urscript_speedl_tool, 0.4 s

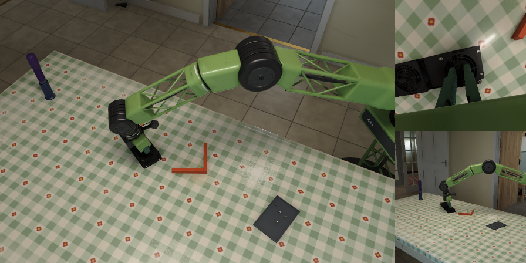R -196 1053 752, 21 97 15, 61 -1 -80, 16. Base. Camera 1084, 0 78 63, 100 0 0

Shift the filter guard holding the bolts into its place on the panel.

speedl(in_tool([0.001, 0.001, 0.003, 0.00, 0.00, 0.00]), a=5)
rq_move(255)
set_base([0.000, 0.000, 0.000])
